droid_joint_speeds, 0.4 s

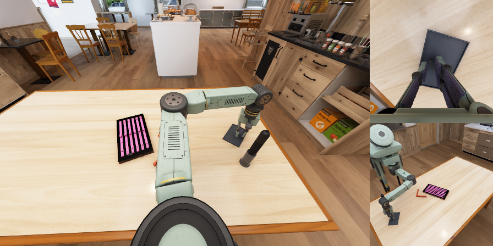R joints -9 96 91 91 84 89 122, 669 -328 34, 0 1 -100, 40 91 0, 18. Torso joints 586. Base. Head -2 45. Camera 237 -3 558, 71 -2 -71, -4 -100 0

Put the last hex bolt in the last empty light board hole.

[0.00, -0.02, 0.02, 0.02, 0.02, -0.02, 0.01, 0.92, 0.000, 0.000, 0.000, 0.000, 0.00, 0.00]
